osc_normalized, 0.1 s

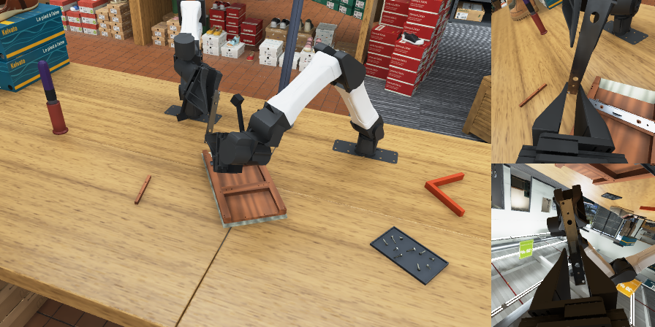R 319 -121 181, 59 80 -12, -75 49 -46, 23. L 362 -96 133, -31 -85 -43, -75 50 -44, 17. Camera 1211 289 725, -77 -26 -59, -34 94 3

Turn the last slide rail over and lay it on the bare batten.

[0.000, 0.000, 0.000, 0.000, 0.000, 0.000, 0.51, 0.000, 0.000, 0.000, 0.000, 0.000, 0.000, 0.81]
